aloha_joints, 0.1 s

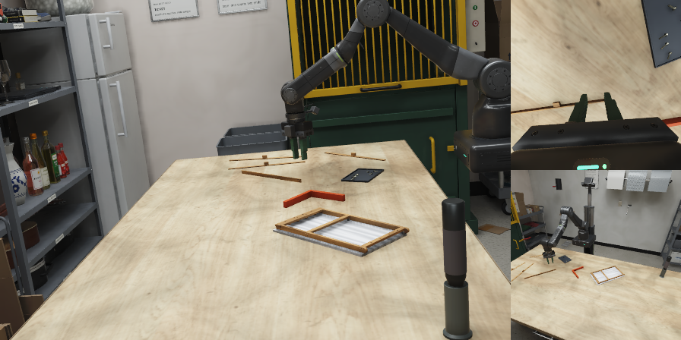R joints 3 63 60 0 58 131, 691 -97 841, -2 1 -100, -72 70 2, 31. Torso joints 479. Base. Camera 593 1990 1312, 12 -96 -24, -99 -10 -11
[0.052, 1.094, 1.043, 0.002, 1.019, 2.286, 0.28, 0.479, 0.000, 0.000, 0.000]

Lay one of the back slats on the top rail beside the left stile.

[0.065, 1.138, 0.940, 0.001, 1.078, 2.261, 0.28, 0.479, 0.000, 0.000, 0.000]
